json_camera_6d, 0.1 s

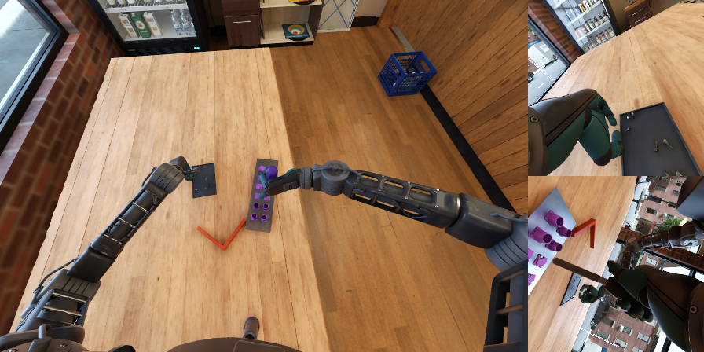R -15 -14 570, -68 -49 55, -71 65 -29, 0, tips 66 95 79, 21 30 72, 5 27 64, -12 30 63. L -309 -11 761, 8 38 92, 46 81 -37, 3, tips 18 -33 107, 18 -60 108, 6 -43 74, -10 -41 66. Base. Head 7 66. Camera 706, 0 -41 -91
{"right": {"position": [-0.015, -0.014, 0.570], "rotation": [0.211, 0.582, 0.785, -0.706, 0.646, -0.290], "gripper": 0.000, "thumb": [0.066, 0.095, 0.079], "index": [0.021, 0.030, 0.072], "middle": [0.005, 0.027, 0.064], "ring": [-0.012, 0.030, 0.063]}, "left": {"position": [-0.309, -0.011, 0.761], "rotation": [0.883, -0.455, 0.113, 0.462, 0.806, -0.369], "gripper": 0.003, "thumb": [0.018, -0.033, 0.107], "index": [0.018, -0.060, 0.108], "middle": [0.006, -0.043, 0.074], "ring": [-0.010, -0.041, 0.066]}, "base": [0.000, 0.000, 0.000], "head": [0.122, 1.144]}

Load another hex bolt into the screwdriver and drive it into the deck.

{"right": {"position": [-0.015, -0.014, 0.570], "rotation": [0.214, 0.585, 0.782, -0.706, 0.646, -0.290], "gripper": 0.000, "thumb": [0.064, 0.096, 0.079], "index": [0.021, 0.030, 0.067], "middle": [0.005, 0.030, 0.060], "ring": [-0.012, 0.032, 0.059]}, "left": {"position": [-0.305, -0.011, 0.764], "rotation": [0.881, -0.459, 0.114, 0.466, 0.804, -0.368], "gripper": 0.003, "thumb": [0.018, -0.033, 0.107], "index": [0.018, -0.060, 0.108], "middle": [0.006, -0.043, 0.074], "ring": [-0.010, -0.040, 0.066]}, "base": [0.000, 0.000, 0.000], "head": [0.122, 1.144]}
